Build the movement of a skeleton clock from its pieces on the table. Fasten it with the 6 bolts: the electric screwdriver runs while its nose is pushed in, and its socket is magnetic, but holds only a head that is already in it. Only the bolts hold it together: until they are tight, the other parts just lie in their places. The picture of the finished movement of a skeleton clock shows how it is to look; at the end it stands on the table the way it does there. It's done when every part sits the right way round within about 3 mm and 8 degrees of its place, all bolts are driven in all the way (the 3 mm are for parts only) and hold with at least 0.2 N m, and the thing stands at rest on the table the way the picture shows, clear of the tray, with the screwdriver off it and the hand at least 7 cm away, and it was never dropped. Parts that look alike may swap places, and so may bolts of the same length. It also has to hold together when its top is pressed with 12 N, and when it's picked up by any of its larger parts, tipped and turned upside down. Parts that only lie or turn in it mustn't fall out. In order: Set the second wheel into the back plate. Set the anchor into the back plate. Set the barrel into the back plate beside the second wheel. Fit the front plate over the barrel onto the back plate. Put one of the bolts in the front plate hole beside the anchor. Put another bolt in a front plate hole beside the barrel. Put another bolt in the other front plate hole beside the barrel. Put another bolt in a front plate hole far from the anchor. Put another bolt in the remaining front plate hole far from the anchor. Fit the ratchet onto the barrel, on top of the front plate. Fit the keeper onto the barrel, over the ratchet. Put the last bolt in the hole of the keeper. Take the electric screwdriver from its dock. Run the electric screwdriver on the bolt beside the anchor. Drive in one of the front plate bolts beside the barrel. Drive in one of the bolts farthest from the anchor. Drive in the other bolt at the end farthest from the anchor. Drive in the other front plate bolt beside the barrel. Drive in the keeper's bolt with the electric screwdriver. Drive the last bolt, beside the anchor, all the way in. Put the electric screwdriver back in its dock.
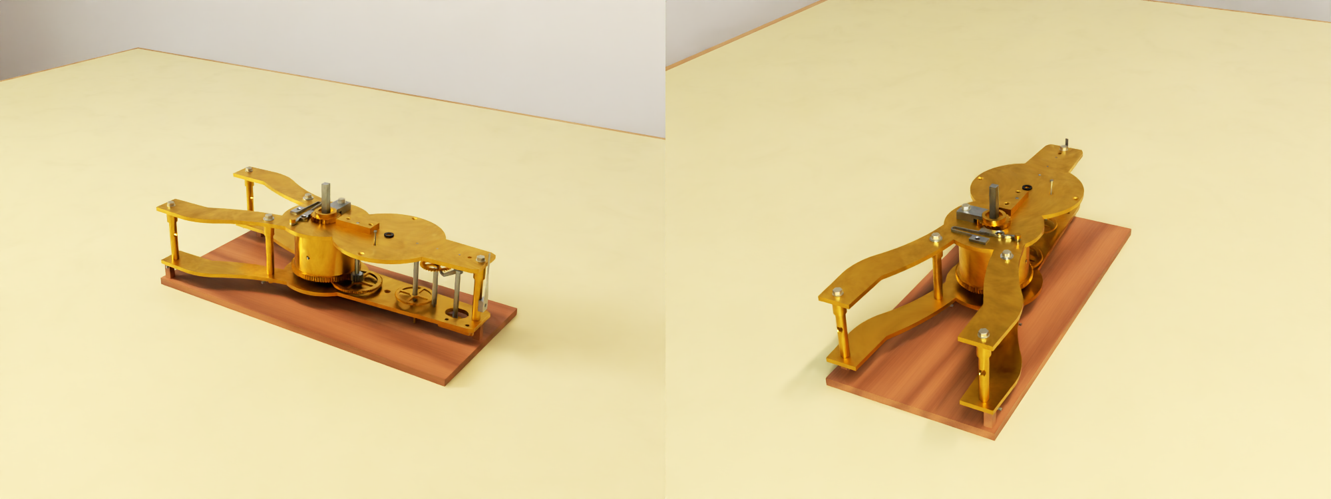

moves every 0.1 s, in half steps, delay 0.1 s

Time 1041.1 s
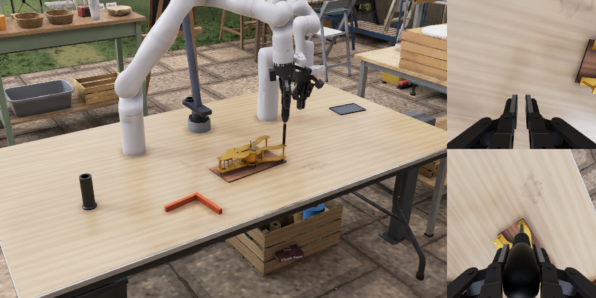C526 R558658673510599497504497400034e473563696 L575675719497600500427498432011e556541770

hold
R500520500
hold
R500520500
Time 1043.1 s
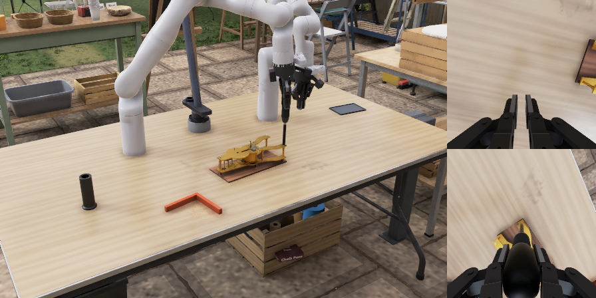C526 R558659673509600497504497400034e474563696 L575675719497600500427498432011e556541770

R500520500499500497500
hold
hold
hold
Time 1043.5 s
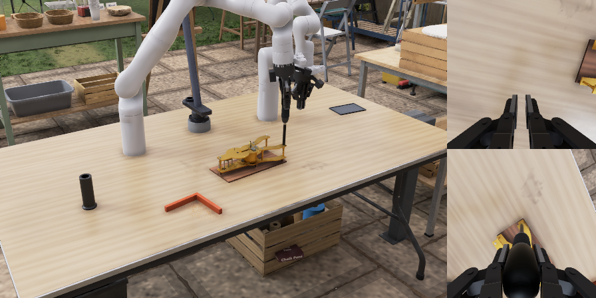C526 R558659673510599497504497400034e473563696 L575675719497600500427498432011e556541770

hold
hold
hold
hold
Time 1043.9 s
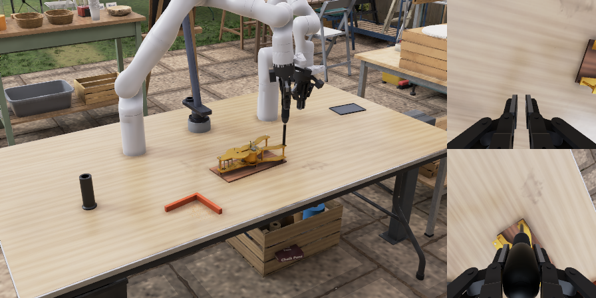C526 R558659673510599497504497400034e473563696 L575675719497600500427498432011e556541770

hold
hold
R500518500
hold
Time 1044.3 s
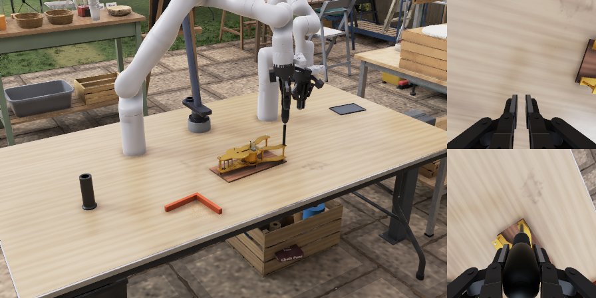C526 R558659673510599497504497400034e473563696 L575675719497600500427498432011e556541770

hold
hold
hold
hold
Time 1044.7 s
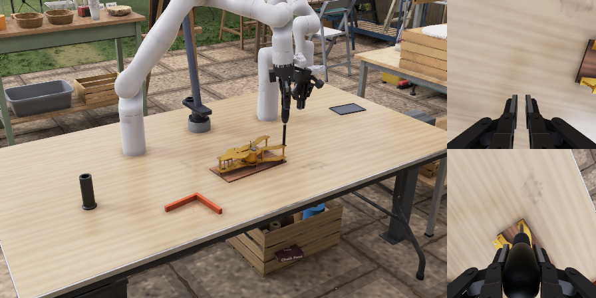C526 R558659673510599497504497400034e473563696 L575675719497600500427498432011e556541770

hold
hold
hold
hold
